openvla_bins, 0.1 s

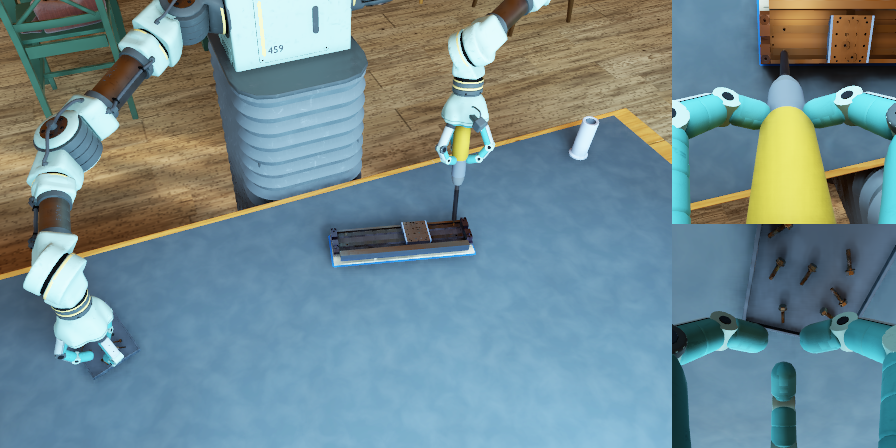R -433 239 1069, 1 68 73, 90 -32 29, 25, tips 0 -20 133, 18 10 133, -18 10 133. L 263 -134 1229, 1 86 51, -81 31 -50, 24, tips 0 23 132, 17 -9 132, -16 -9 132. Base. Camera 986, 0 -68 -73

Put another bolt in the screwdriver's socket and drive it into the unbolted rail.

128 128 128 128 128 128 45 128 128 128 128 128 128 128 128 128 128 128 128 128 128 128 17 128 128 128 128 128 128 128 128 128 128 128 128
